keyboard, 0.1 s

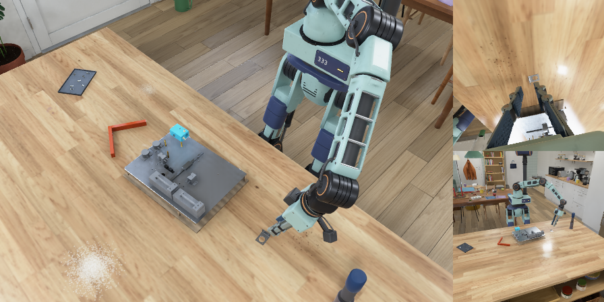R 136 922 541, -31 92 25, -61 0 -79, 30. Base. Camera 1765, 0 75 66, 100 0 0

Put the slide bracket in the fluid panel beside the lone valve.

> a2 f7 w1 x4
